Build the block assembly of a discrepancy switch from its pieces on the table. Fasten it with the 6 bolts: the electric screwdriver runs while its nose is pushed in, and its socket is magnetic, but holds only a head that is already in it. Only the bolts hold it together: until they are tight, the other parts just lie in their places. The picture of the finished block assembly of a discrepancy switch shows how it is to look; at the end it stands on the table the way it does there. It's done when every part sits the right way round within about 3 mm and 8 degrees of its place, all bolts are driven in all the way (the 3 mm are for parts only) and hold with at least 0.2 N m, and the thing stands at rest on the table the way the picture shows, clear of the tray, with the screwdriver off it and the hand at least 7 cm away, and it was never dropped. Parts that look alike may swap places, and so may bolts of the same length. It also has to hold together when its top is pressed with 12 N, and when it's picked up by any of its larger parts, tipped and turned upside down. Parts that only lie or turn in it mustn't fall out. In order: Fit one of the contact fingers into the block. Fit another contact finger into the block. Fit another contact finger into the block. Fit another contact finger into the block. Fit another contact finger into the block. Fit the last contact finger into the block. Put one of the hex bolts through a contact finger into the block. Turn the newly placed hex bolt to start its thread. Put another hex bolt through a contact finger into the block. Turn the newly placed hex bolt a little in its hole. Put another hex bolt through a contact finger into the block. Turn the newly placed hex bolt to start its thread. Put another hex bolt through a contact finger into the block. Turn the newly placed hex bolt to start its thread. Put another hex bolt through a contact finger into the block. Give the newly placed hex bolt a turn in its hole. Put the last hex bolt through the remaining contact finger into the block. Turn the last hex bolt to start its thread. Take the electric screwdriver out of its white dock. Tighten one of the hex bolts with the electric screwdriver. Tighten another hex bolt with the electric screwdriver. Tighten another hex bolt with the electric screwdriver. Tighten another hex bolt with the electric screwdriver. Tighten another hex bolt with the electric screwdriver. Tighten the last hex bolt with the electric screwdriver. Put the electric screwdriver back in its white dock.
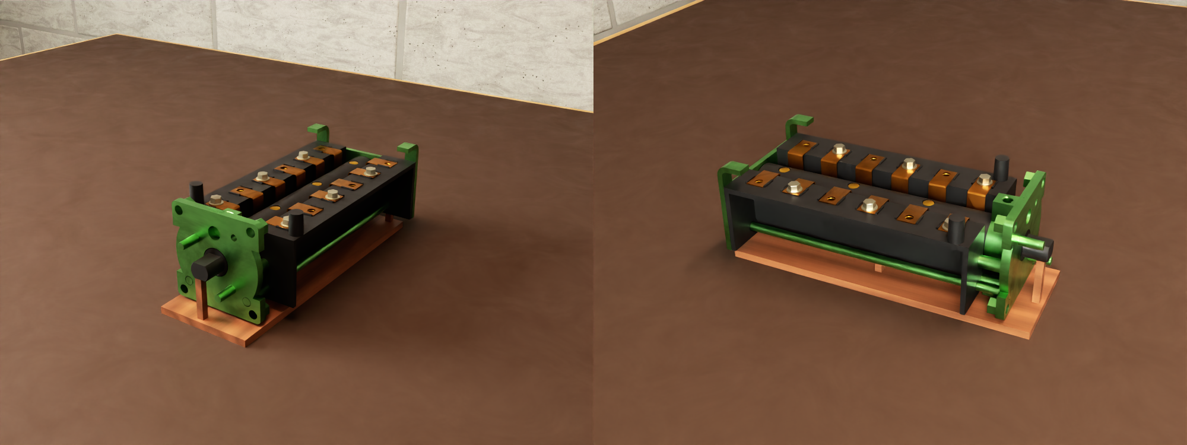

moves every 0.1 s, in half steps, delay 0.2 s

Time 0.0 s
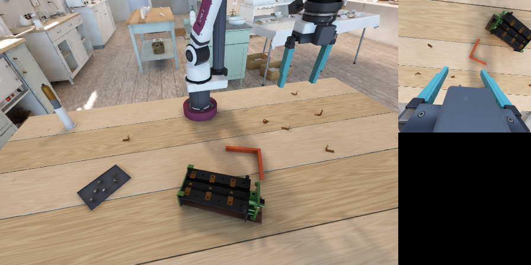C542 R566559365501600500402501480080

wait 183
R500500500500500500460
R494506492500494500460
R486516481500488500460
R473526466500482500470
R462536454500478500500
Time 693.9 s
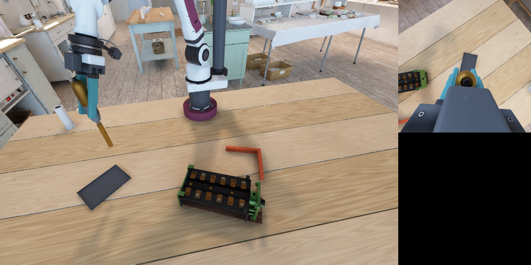C542 R423565347477589460415501552030

R407490552502520503500
R408490554502522503500
R409492556501522502500
R411492557501520502500
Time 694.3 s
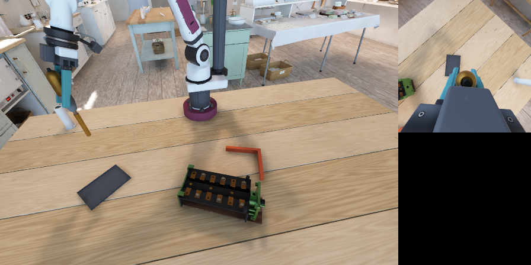C542 R403563357470589465424500565030

R412494559501520504500
R413494560501522504500
R415494564502522503500
R418496567502522503500
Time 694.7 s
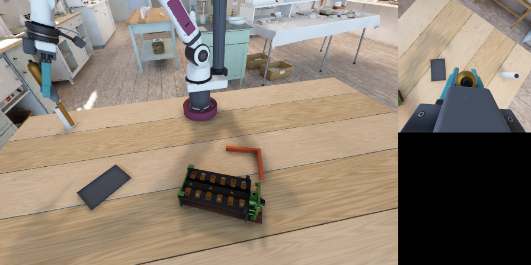C542 R383562370465589470434499575030

R419496569501522502500
R422498569501520502500
R424498572501522502500
R425498577501522502500
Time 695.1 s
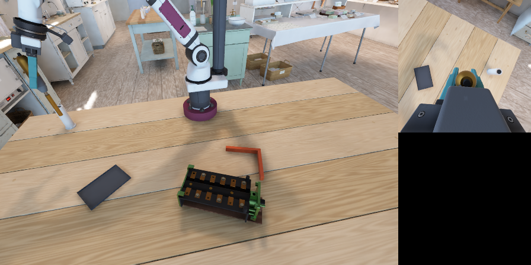C542 R366561384461589477447498585030

R427500580501522502500
R428504582501524502500
R431508582500526503500
R437514583500526503500
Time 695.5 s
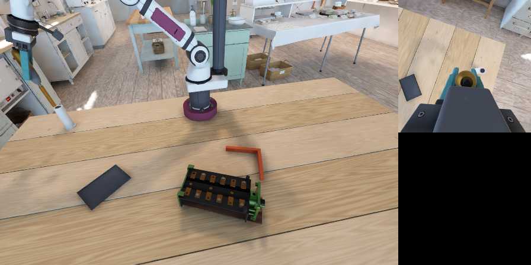C542 R349562401458589484462498592030

R449524569498524501500
R466538545498520501500
R482550523498514501500
R493560507
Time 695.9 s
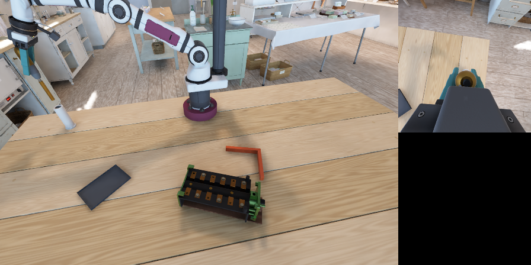C542 R337566417455589491479499598030

R498566501
R502570499
R502572499
R502570499
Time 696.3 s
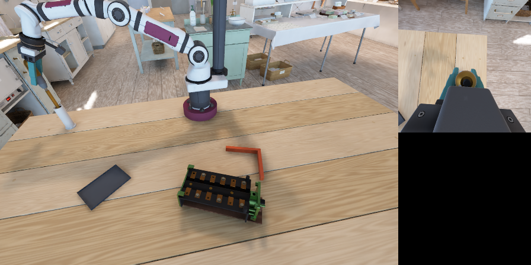C542 R335580419454589493483500599030

R500564500
R500552500
R503542500
R503530500
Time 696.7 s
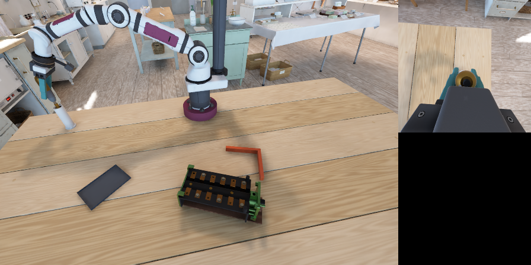C542 R335595419455589493483500599030

R502520499
R502514499
R500510500
hold
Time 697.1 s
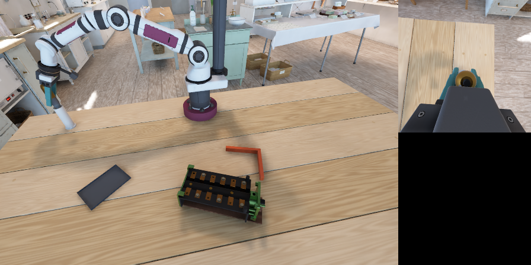C542 R336602419454589493483500599030

hold
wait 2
R500502500500500500516
hold
hold
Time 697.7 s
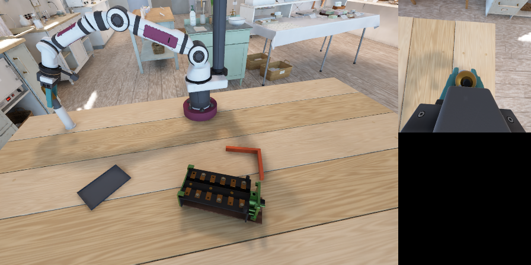C542 R336602419455589492483500599030

hold
R503500500
R517496503
R531492505
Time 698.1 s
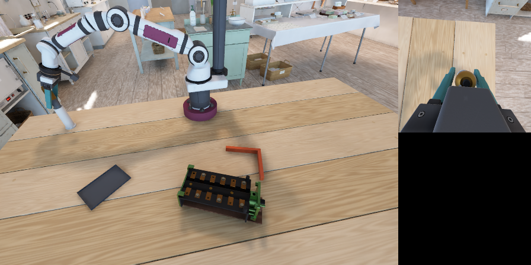C542 R336603419455589492483500599046

R544484506
R553476509
R552466507
R544460506
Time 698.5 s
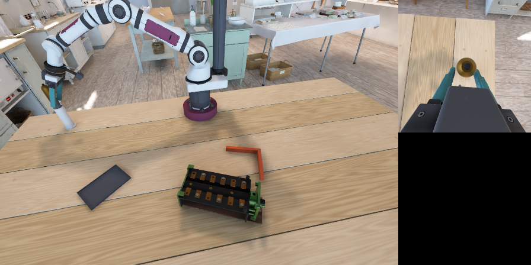C542 R343600420454588492483500599046

R534464505
R522474504
R511486502
hold
